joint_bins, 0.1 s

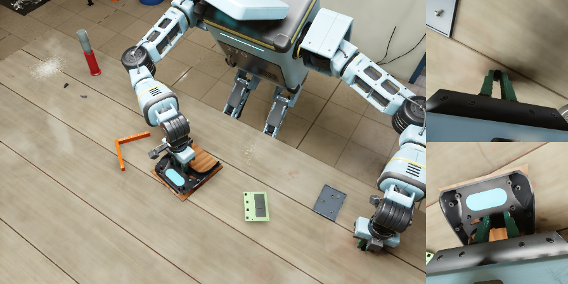R joints 107 9 -85 76 -104 89 78, 546 -1 28, 0 1 -100, -20 -98 -1, 30. L joints 89 78 -69 75 87 -79 11, 458 626 12, 0 0 -100, -27 96 0, 16. Torso joints 353. Base. Camera 1034 471 1062, -49 -34 -80, -56 83 -1

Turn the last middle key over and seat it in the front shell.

128 128 128 128 128 128 128 69 128 128 128 128 128 128 128 31 128 128 128 128
